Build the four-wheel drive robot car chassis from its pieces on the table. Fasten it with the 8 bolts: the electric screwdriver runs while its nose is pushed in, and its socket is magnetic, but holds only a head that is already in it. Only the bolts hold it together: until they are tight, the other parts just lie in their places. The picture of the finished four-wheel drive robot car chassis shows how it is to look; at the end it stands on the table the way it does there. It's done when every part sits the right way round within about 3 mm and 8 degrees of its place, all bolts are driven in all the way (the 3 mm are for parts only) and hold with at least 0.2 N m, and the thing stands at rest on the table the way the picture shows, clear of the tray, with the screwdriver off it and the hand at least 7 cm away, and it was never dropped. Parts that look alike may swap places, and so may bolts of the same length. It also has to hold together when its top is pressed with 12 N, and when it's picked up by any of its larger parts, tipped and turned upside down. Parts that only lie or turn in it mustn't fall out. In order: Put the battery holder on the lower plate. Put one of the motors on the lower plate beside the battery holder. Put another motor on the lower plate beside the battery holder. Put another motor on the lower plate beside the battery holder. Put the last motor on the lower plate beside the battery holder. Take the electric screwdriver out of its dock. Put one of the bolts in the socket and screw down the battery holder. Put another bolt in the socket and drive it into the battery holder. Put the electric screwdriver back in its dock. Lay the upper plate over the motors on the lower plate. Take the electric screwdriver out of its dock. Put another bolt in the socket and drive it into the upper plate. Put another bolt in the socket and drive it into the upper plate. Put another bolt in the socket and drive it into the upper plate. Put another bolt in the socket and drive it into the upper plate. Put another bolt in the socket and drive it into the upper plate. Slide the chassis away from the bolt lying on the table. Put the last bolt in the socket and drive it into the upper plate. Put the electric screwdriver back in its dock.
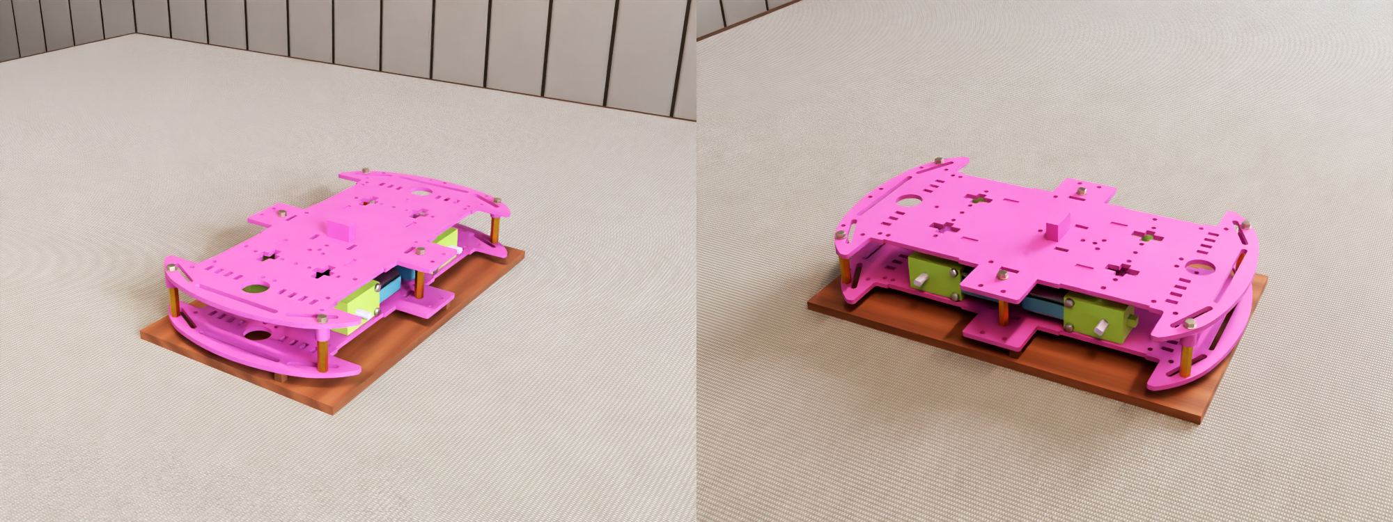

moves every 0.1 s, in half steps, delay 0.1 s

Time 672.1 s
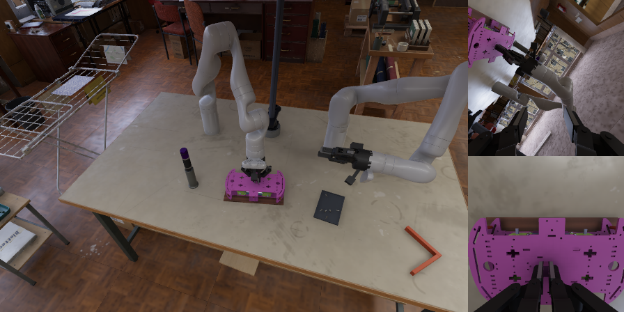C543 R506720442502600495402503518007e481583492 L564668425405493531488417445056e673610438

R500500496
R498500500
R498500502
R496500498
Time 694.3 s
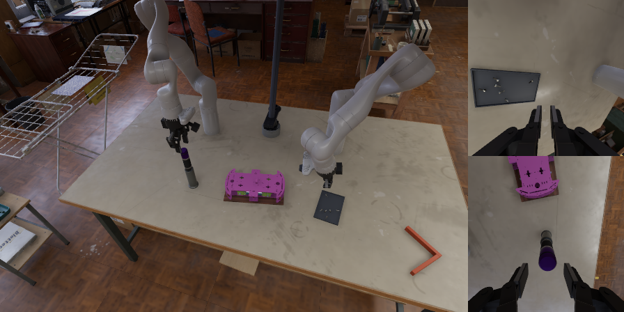C543 R433674454505600501464502407055e417566527 L575704425534590527524464590013e613588425

L508524497485558530495
L506526497489558531500
L508532497493556533500
L506538497495556535506e597520511
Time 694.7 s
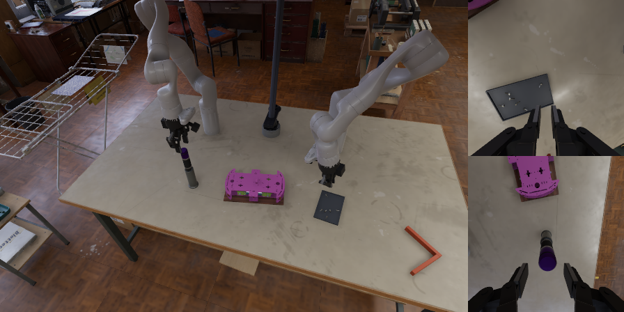C543 R433674454505600501464502407055e417566527 L577709425521598505565482574016e624584432

L506548499497548530500
L504556500498534522500
L502550500499520512500
L502538500501508506500
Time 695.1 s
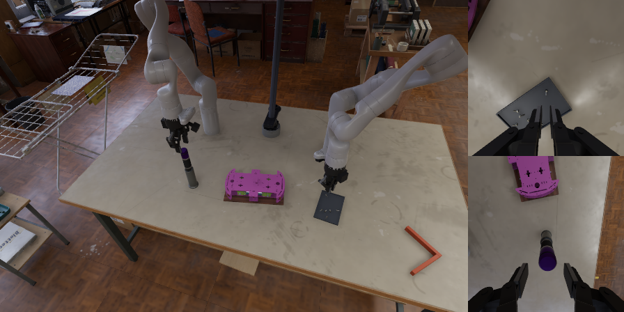C543 R433674454505600501464502407055e417566527 L578718426502600499588499547012e640590431

L500520500
hold
hold
hold
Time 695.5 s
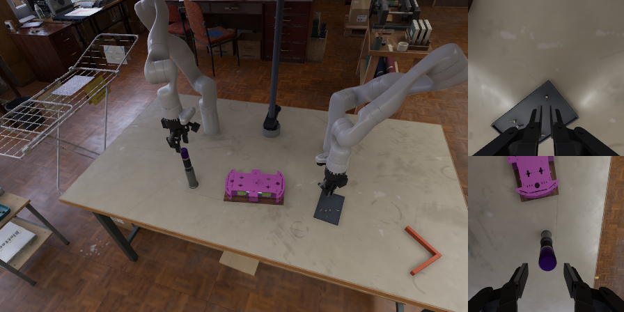C543 R433674454505600501464502407055e418566527 L579723426499600499590501544012e641593428

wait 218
R500506500500500500503 L500504500500500500503
R500518498502500500503 L500510500
R500530498502500500493 L500518502500500500497
R500540496 L500522502
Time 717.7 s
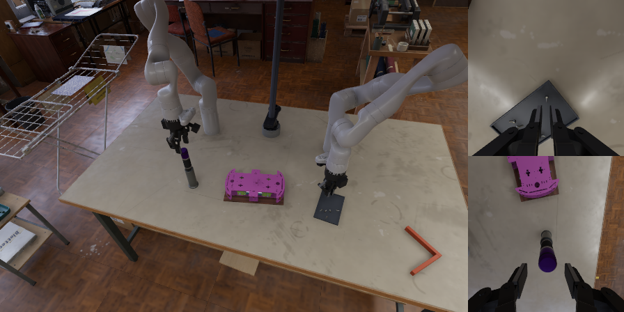C543 R433676453505600501464503407058e417566526 L579724426499600499590501544012e641593428

R502540496500500500487 L502522502
R500536498 L500518500
R500522498 L500514500
L500508500
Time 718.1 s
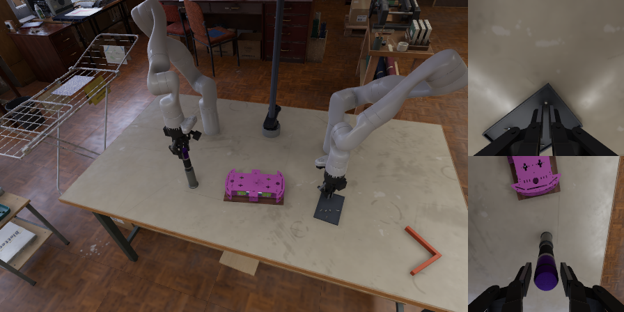C543 R433684453505600502464504407045e415569521 L579729426499600499590501544008e639596425

hold
hold
R500500500500500500470 L500502500
L500504500
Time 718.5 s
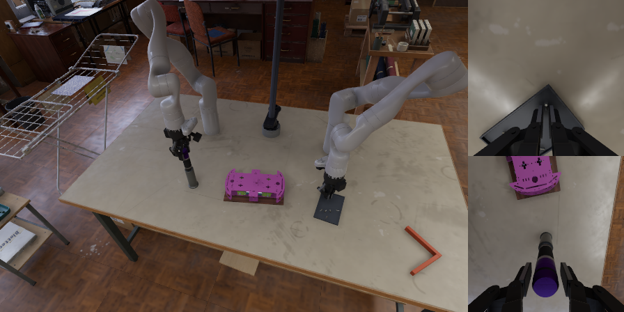C543 R433685453505600502464504407045e415569521 L579729426499600499590501544008e639596424

hold
hold
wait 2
L500504500500500500495
hold
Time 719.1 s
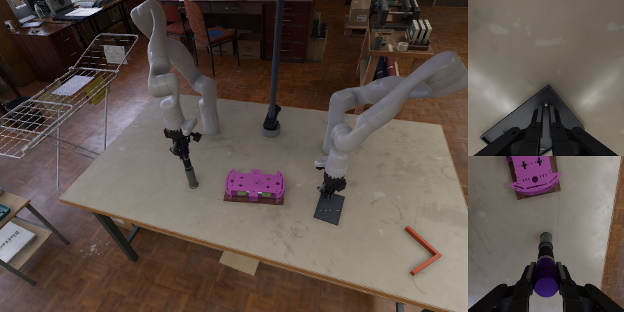C543 R433685453505600502464504407031e415569521 L579730426499600499590501544008e639596424

hold
hold
R500496500
R502486500
R502472500 L500498500
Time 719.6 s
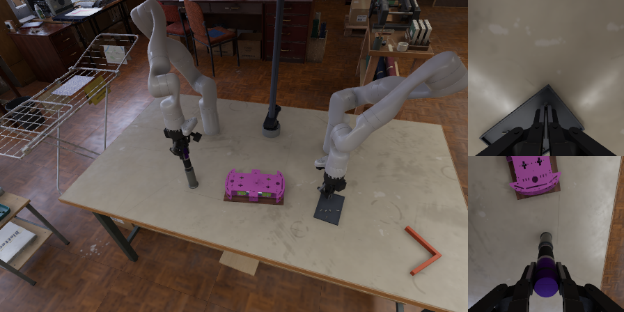C543 R433685453505600502464504407031e415569521 L579730426499600499590501544002e639596424

R500460498 L500484500e509494509
R498446496 L500472500
R500432496 L500468498
R502422498 L500476498
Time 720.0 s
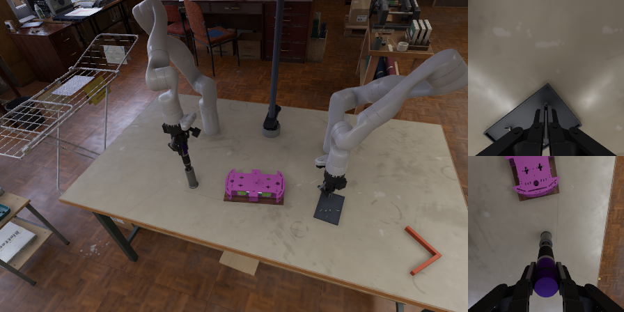C543 R433678453505600502464504407031e416567524 L579727426499600499590501544002e640595426

R502420500
R500422500 L500498500
R498430500 L500500500
R498442498
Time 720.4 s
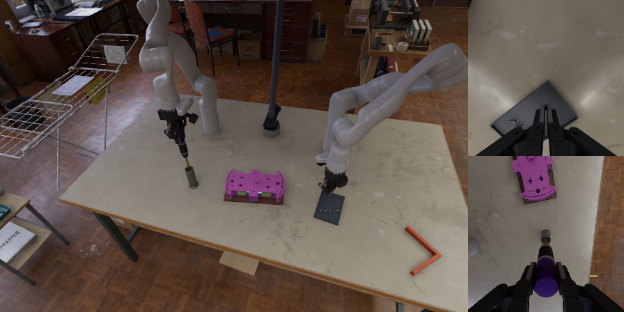C543 R433661452505600502464503407031e420565529 L579723426499600499590501544002e641593428

R500460500
R502478500
R500490500
hold
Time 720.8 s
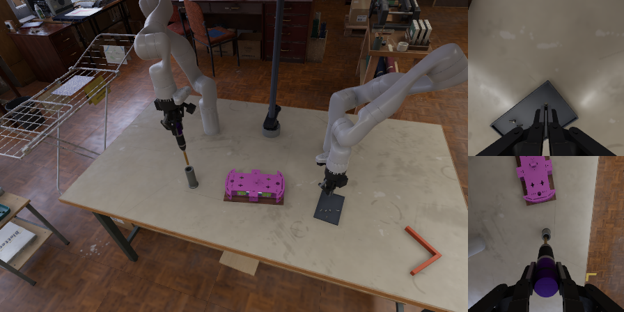C543 R433653452505600502464504407031e422564530 L579723426499600499590501544002e641593429

hold
hold
hold
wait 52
L500492500
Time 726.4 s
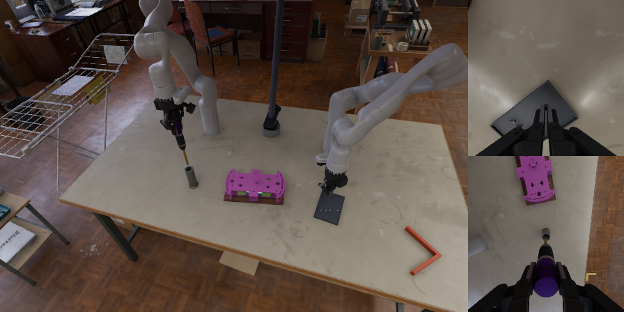C543 R433652452505600502464504407031e422564530 L579723426499600499590501544002e641593428

L500478502
L492460505506502501500
L483444514514502505500
L472428523521504508500
